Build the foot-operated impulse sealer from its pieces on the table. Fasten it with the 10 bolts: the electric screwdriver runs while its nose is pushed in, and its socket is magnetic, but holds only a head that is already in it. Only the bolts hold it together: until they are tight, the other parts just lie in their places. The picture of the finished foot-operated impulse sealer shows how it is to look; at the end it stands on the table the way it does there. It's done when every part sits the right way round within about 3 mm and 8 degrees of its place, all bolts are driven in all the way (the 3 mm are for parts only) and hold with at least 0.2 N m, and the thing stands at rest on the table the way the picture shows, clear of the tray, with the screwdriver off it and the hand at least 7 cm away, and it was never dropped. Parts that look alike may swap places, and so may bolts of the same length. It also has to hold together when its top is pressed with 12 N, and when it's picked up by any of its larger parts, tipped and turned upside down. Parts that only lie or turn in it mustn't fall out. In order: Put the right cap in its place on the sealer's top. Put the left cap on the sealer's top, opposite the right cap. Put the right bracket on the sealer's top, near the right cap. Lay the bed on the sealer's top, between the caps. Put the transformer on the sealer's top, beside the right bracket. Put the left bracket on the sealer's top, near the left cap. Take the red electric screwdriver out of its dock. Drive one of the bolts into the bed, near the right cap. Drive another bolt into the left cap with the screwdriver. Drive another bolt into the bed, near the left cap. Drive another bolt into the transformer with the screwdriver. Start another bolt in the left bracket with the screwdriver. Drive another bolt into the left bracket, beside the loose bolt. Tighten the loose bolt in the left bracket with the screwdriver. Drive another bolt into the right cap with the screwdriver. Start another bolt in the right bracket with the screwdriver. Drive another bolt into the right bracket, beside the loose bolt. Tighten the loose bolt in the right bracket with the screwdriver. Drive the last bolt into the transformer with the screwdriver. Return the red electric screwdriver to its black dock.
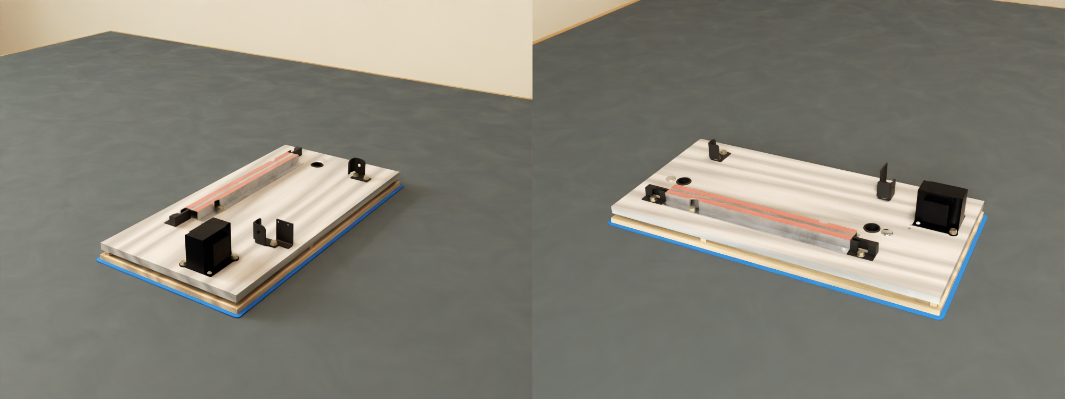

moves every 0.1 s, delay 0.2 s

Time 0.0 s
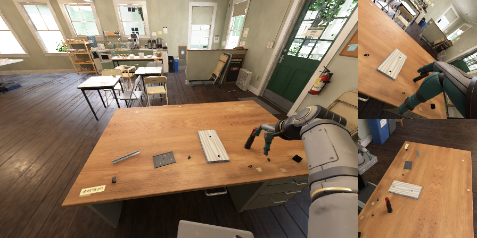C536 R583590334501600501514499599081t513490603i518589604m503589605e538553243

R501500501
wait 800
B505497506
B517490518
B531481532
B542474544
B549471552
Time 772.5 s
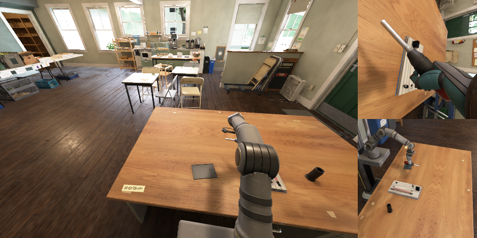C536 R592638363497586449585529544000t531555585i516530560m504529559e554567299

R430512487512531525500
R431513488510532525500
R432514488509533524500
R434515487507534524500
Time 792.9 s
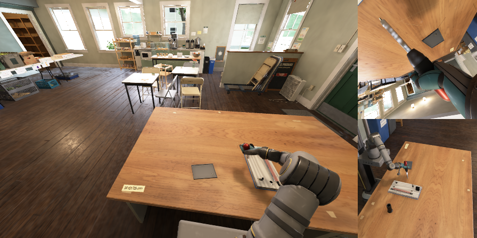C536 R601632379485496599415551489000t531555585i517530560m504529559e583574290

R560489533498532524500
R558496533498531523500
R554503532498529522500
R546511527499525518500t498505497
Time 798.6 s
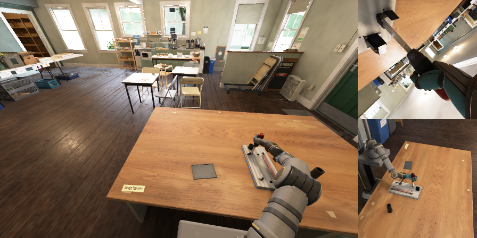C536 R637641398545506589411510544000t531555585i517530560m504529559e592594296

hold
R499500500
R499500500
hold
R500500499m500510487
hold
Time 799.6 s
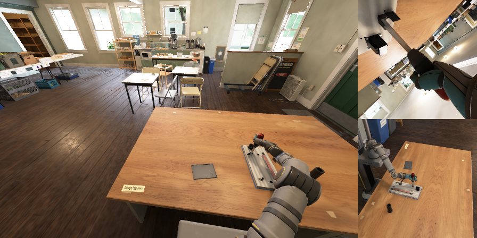C536 R637641398545506589411510544000t531555585i517530560m505529559e592594296

hold
R500500500t497506497
hold
R499500500
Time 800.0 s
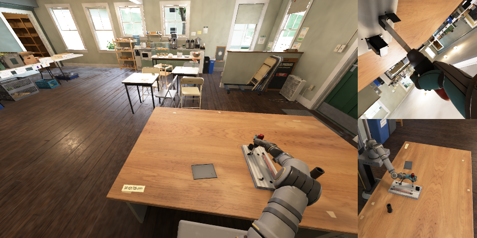C536 R637642398545506589411510544000t531555585i517530560m504529559e592594296

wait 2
R500501500
Rm501510487
hold
R500499500t498506496
hold
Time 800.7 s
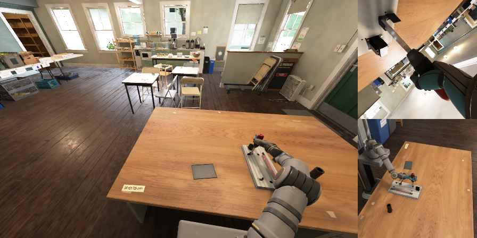C536 R637642398545506589411510544000t530555586i516530560m505529559e592594296

hold
hold
hold
hold
hold
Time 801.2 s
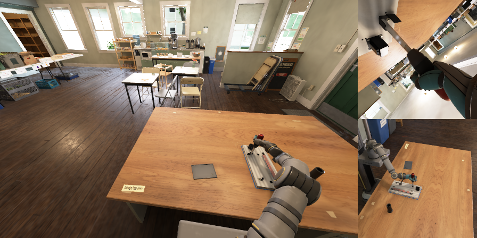C536 R637642398545506589411510544000t530555586i516530560m505529559e592594296

hold
Rt499506496
hold
Rm499511487
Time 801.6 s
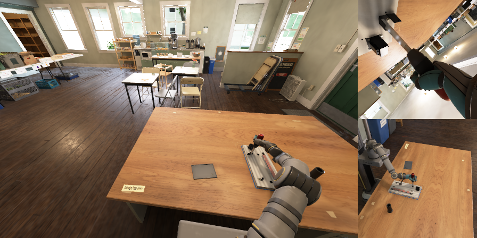C536 R637642398545506589411510544000t530555586i517530560m505529559e592594296

hold
hold
hold
hold
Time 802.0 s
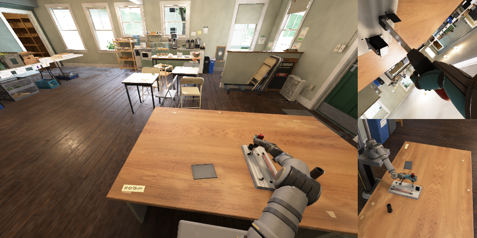C536 R637642398545506589411510544000t531555585i517530560m504529559e592594296

hold
hold
hold
Rm500510487
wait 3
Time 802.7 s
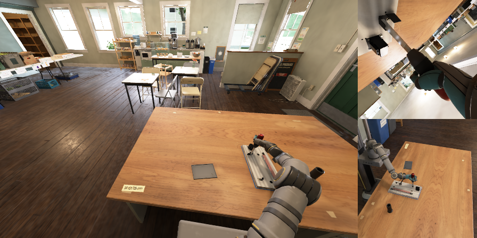C536 R637642398545506589411510544000t531555585i517530560m504529559e592594296

Rm501511487
hold
hold
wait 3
Ri500507485
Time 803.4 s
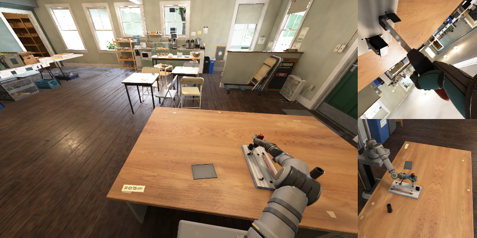C536 R637642398545506589411510544000t531555585i517530560m505529559e592594296

Rm499510487
hold
R499500500t498505497
hold
Rt498505497i501507485
R500500500
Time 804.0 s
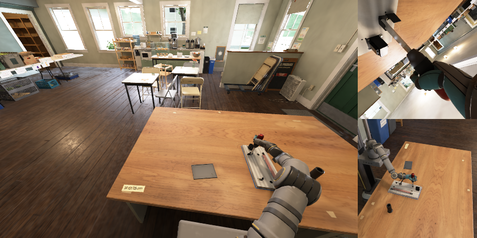C536 R637642398545506589411510544000t530555586i516530560m504529559e592594296

hold
hold
hold
Ri502507485
Rm501511487
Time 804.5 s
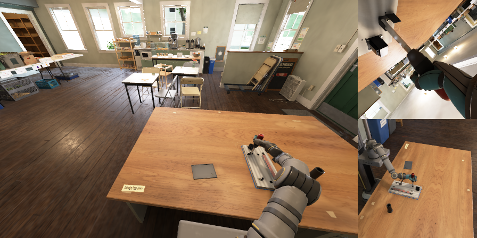C536 R637642398545507589411510544000t530555586i517530560m505529559e592594296

Rt498506497
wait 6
Rt498506496
Rm500511487
hold
Rt498506496
hold
Rm499511487
Ri501507485
Rt498506496
R500500500
hold
R500501500
R500502500
R500504500
R500506500m501511487
R500507500
R500507500
R500507500
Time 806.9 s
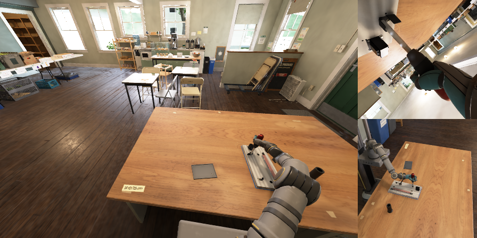C536 R637643398545507589411510544000t530555585i516530560m505529559e592595296

hold
R500506500
hold
hold
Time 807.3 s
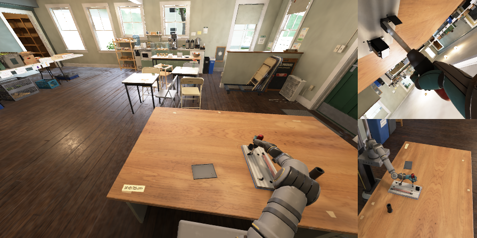C536 R637643398545507589411510544000t530555585i516530560m505529559e592595297

R500507500
hold
hold
hold
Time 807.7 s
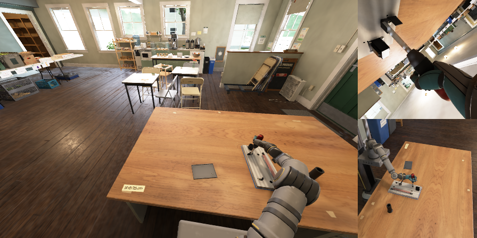C536 R637643398545507589411510544000t530555585i516530560m505529559e592595297

hold
hold
hold
hold
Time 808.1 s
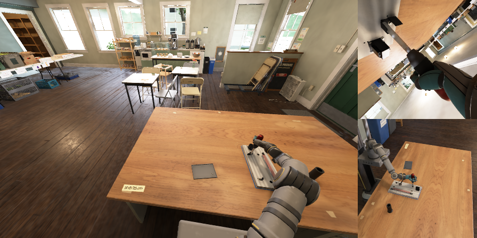C536 R637643398545507589411510544000t530555585i516530560m505529559e592595297

hold
hold
hold
hold
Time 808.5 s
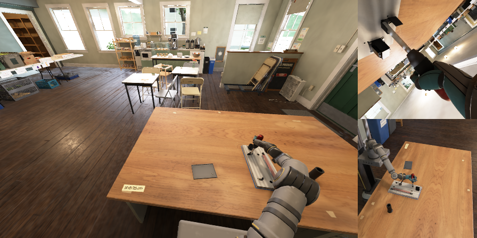C536 R637644398545507589411510544000t530555585i516530560m505529559e592596297

hold
Rm500511487
Ri502507485
hold
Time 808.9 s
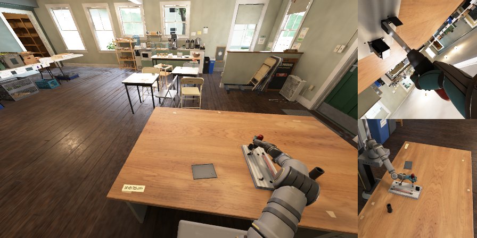C536 R637644398545507589411510544000t530555585i516530560m505529559e592596297

hold
hold
hold
hold
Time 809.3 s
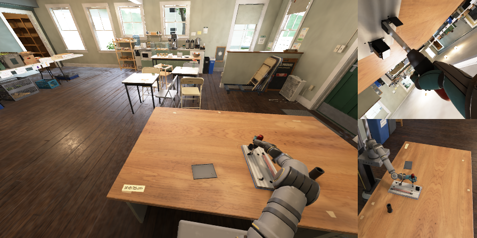C536 R637644398545507589411510544000t530555585i517530560m505529559e592596297

hold
hold
hold
Rt499506496
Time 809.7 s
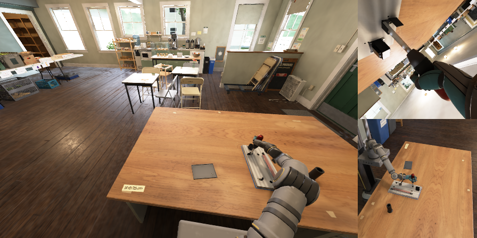C536 R637644398545507589411510544000t530555585i517530560m505529559e592596297

hold
hold
hold
hold
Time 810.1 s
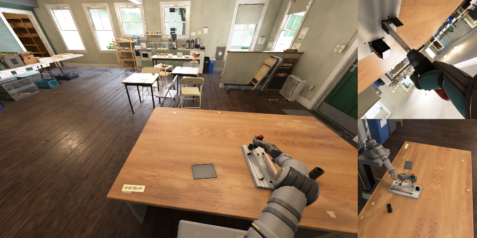C536 R637644398545507589411510544000t531555585i517530560m505529559e592596297

hold
R500502500
R500499500
R500494500
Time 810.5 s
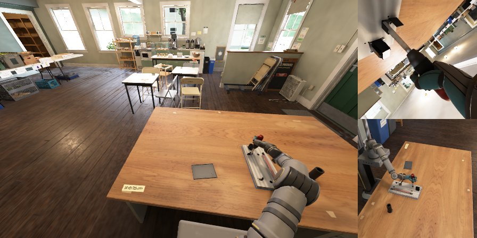C536 R637644398545507589411510544000t531555585i517530560m505529559e592596297

R500489501
R500486501t498507496
R500484501i501507485
R500486500
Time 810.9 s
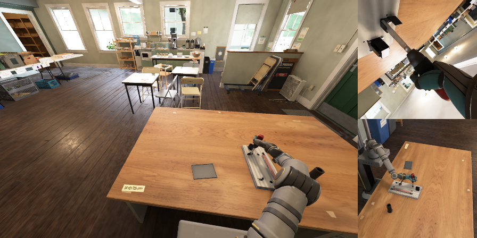C536 R637643398545507589411510544000t531555585i517530560m505529559e592594296

R500492500
R500496500
hold
hold
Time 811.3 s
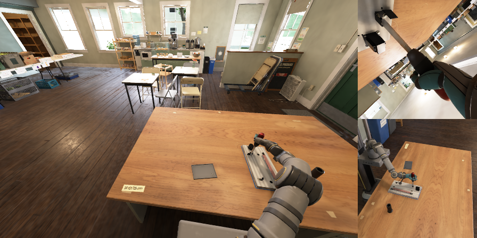C536 R637639398545506589411510544000t531555585i517530560m505529559e592593296

hold
hold
hold
hold
hold
Rm499510487
Rt497506496
hold
hold
hold
hold
hold
Rm500510487
hold
hold
Rm501510486
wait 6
Rm500510487
Ri501507485
hold
hold
hold
Rm499510487
hold
hold
hold
hold
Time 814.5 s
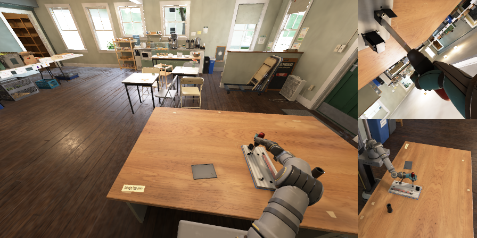C536 R637639398545506589411510544000t531555586i517530560m505529559e592593296

hold
Rm500510487
Rt499506497
hold
hold
hold
Rm501510487
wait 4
Rt498507495
hold
R500497500m500510487
R499495500
R497494500t498506496
R492494501m499510487
R489498501
R489503501
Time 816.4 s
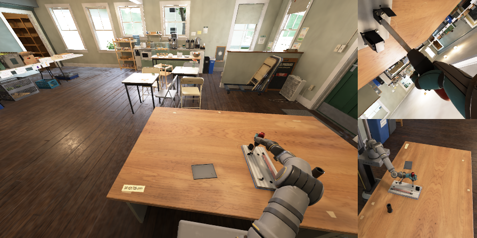C536 R637638398545506589411510544000t531555585i516530560m505529559e591591295

R492507501
R495509500
R498508500t498506497
hold
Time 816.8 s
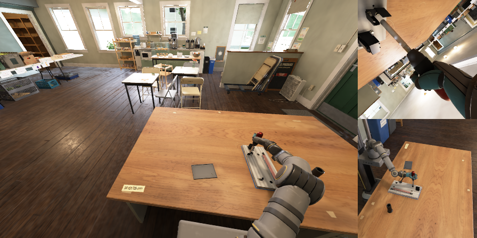C536 R634639399545506589411510545000t531555585i516530560m504529559e591591296

hold
hold
hold
Rm500511487
